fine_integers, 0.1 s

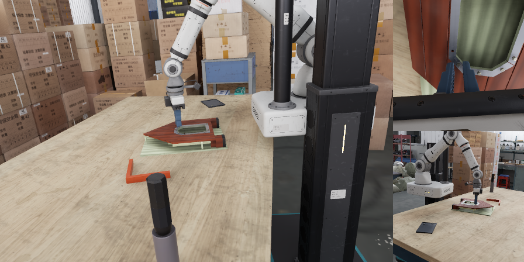R 98 519 63, 6 2 -100, -97 -24 -6, 14. Base. Camera -1004 390 427, 94 5 -34, 2 -100 -8
9832,51920,6327,-24383,18981,-577,1351,0,0,0

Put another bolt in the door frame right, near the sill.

10909,51944,7608,-24864,18331,-557,1651,-9,3,0
